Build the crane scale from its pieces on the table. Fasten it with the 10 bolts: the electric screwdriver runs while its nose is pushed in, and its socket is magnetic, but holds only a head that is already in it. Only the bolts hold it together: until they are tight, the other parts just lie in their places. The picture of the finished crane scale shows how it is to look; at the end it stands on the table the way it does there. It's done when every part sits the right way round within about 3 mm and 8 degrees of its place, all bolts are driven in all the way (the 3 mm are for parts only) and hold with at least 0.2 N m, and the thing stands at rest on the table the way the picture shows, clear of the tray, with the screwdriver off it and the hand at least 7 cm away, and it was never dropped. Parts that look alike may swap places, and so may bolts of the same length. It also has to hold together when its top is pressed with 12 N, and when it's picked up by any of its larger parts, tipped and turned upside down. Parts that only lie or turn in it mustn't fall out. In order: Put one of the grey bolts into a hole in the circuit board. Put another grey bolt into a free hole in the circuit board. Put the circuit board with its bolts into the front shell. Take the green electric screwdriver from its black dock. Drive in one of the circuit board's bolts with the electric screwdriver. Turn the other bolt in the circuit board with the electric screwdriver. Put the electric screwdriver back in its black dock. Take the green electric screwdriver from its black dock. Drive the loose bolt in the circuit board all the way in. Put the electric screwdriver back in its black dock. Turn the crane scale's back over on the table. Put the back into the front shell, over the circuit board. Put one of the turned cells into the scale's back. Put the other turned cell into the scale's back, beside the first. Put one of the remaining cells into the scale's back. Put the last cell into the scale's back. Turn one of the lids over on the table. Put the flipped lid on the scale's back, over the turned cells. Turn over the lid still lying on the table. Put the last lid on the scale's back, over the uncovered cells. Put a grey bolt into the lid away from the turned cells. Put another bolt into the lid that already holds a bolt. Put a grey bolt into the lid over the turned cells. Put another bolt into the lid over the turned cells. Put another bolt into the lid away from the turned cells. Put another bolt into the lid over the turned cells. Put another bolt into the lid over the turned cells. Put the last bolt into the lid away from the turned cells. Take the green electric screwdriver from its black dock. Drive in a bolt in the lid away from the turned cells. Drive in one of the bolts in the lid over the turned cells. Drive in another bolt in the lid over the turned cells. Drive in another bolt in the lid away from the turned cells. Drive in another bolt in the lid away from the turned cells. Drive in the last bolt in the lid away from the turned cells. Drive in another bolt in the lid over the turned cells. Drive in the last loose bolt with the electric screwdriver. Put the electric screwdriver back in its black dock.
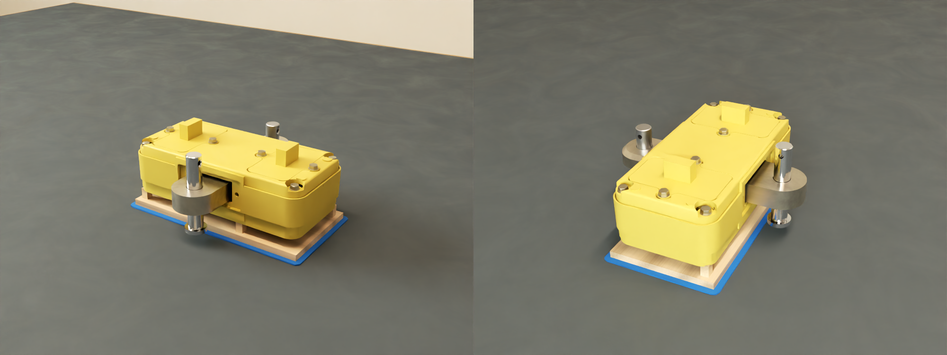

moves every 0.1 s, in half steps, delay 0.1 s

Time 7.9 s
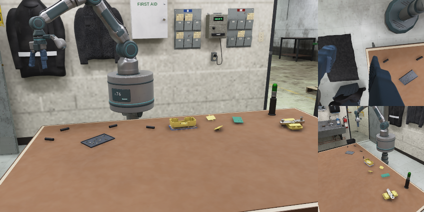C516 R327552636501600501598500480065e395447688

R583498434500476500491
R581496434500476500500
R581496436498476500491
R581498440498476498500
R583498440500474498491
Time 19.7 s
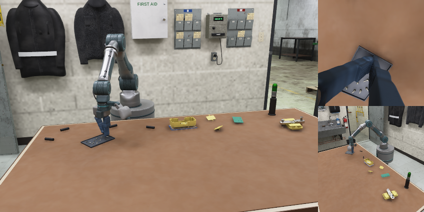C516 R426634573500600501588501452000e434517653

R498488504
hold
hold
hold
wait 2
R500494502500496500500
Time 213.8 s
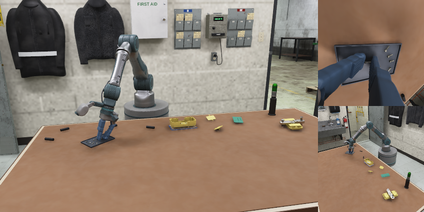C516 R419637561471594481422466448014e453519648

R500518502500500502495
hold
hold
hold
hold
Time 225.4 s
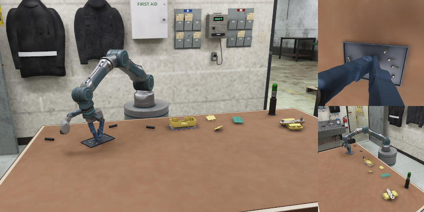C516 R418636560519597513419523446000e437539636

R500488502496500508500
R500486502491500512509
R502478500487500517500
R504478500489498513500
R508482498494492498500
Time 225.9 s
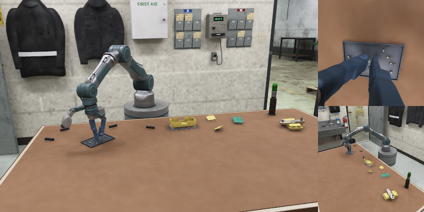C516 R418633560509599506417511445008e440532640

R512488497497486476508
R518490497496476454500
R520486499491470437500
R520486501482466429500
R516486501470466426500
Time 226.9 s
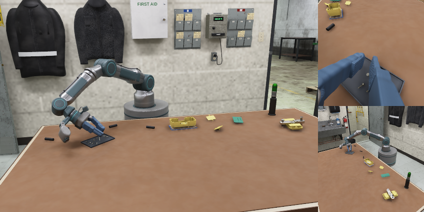C516 R424627559585552490476521405016e418552639

R500504500458496466500
R502504502475500481500
R504502502488500491500
R504500502
hold
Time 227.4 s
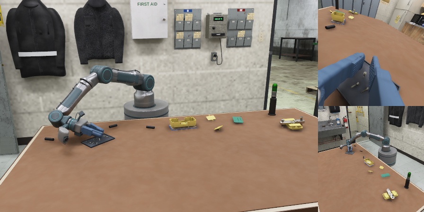C516 R424628559594529482481500402016e411562639

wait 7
R502498502
R500502502
R500506504
R500508504
R500506502
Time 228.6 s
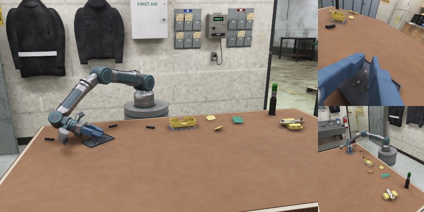C516 R424630559594529482481500402016e411563639

R500506502
R500506502
R500506502
R500506502
R500504502
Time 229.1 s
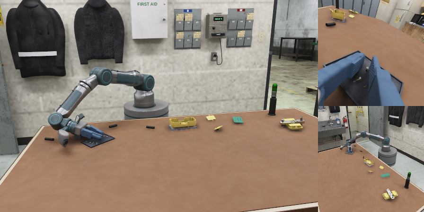C516 R423632559594529482481500402016e410565638

R502502502
R502504502
R502498502
hold
hold
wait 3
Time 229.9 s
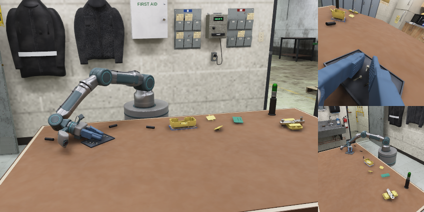C516 R423633559594529482481500402016e410565638

hold
R504494502500500500500
R504490502
R504488500
hold
R502496502
R502496502500500500496
hold
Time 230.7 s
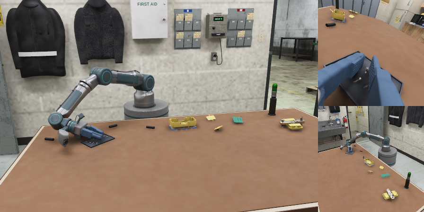C516 R423632559594529482481500402016e410564638

hold
R502498502
R502498502500500500497
hold
R502498502500500500492
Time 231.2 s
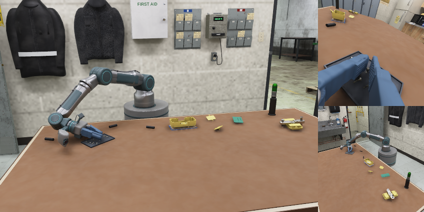C516 R423631560594528482481500402008e410564639

hold
hold
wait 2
R502496500
R502492500
R502484500
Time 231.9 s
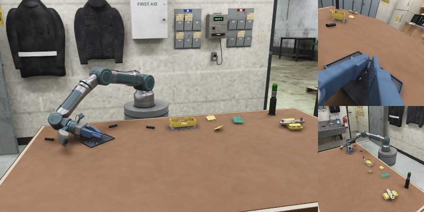C516 R423631560594528482481501402006e410564639

R502472502
R502470502
R502476502
R504486502
hold
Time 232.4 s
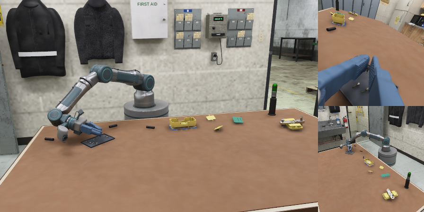C516 R423626560594528482481501402006e411561639

hold
hold
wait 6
R502490500
R502478502
R512464505
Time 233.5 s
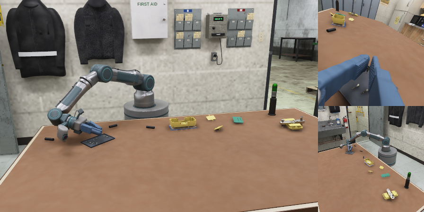C516 R423625559594528482481501402006e411560639

R528454509500496500500
R551458517498490502500
R575472524498486502500
R593486531498484500500
R602496537498484500500
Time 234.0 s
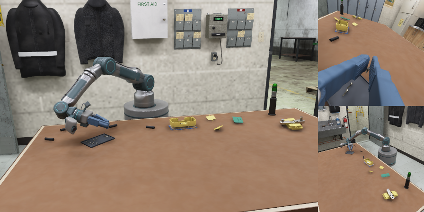C516 R435616563595529488487499401006e417550641

R606498539498482500500
R606496537498482500500
R604494535498482500500
R602494535498482502500
R600494535498482502500
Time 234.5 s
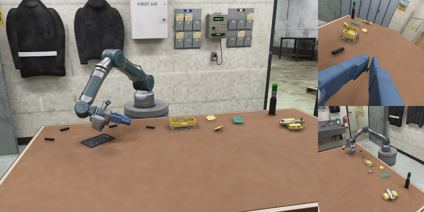C516 R462616573596528501502497400006e430538640

R600496535498482500500
R600500535498482500500
R602504537498482500500
R604502537498482500500
R604496533498484500500
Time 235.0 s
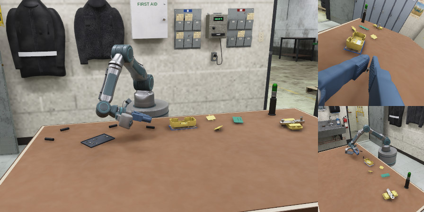C516 R489616582594529516519495402006e445532639

R602492533498484500500
R602496533498484500500
R602498533498482500500
R605498531496482500500
R605498531496484500500
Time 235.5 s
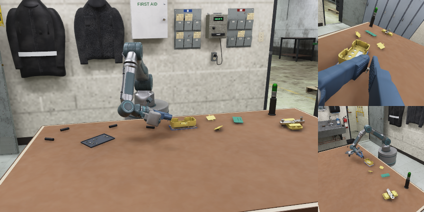C516 R517616590590530531534494406006e461529638

R602498535498484500500
R602494537498484498500
R604490533498484498500
R604492533498484498500
R602496535498484498500
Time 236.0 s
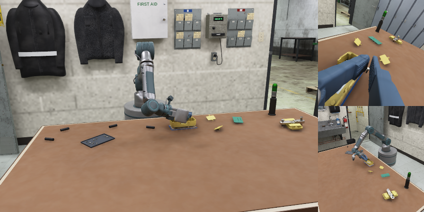C516 R544615599585530544548492413006e478529638

R598498535498484498500
R596498533498484498500
R596500533498484498500
R598500533498484498500
R600498535496484500500
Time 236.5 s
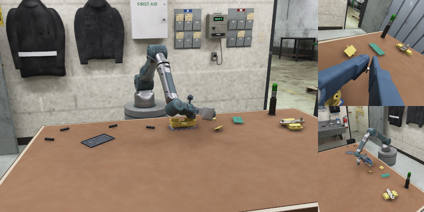C516 R571616607577530556561490421006e495533639

R600498537496486498500
R600496537498486498500
R598496535498484498500
R596494535498484498500
R594496533498486498500
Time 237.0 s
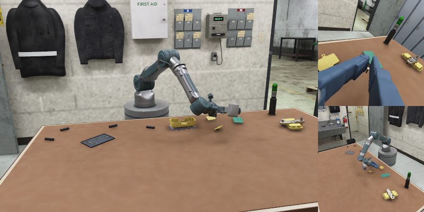C516 R597616616568531567572488432006e512541641

R579506526498488498500
R559520519498492498500
R535526512500496498500
R516522505
R502512500500500500500
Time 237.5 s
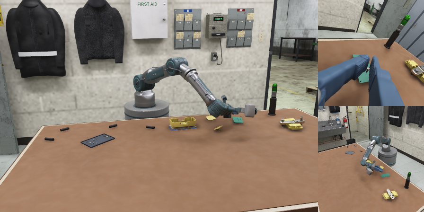C516 R614620622562531572578486439006e524552642

hold
hold
hold
R500498502
hold
hold
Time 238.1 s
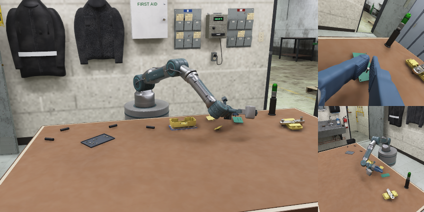C516 R614621621562531572578487439006e524554642

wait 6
R498498504
R498502504
R498508504
R498514504
R496518504
R496514504
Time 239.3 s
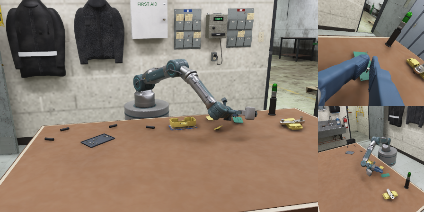C516 R614624622562531572578487439006e525555641

R496510504
hold
R498500502
hold
hold
hold
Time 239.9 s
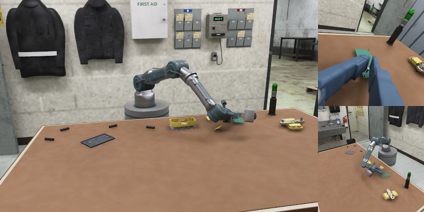C516 R613626622562531572578487439006e525556641

hold
hold
hold
hold
R500498502
R500500502
hold
R498498502
R498498502
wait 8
R498496504
hold
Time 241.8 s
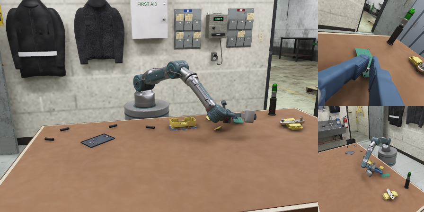C516 R613627622562531572578487439006e525557641

hold
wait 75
R498498502
R500502502
R500506500
R500508500
